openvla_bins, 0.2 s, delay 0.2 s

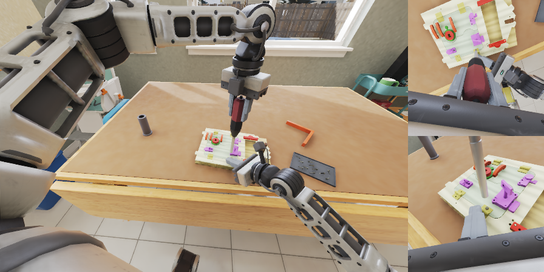R 98 95 521, -54 -12 84, 79 -41 45, 0. L 103 -66 411, 1 75 67, 71 46 -53, 34. Base. Head 20 42. Camera 458, 0 -74 -67

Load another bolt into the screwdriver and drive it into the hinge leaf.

133 120 116 122 130 133 1 108 107 140 118 144 110 1 128 128 128 128 128
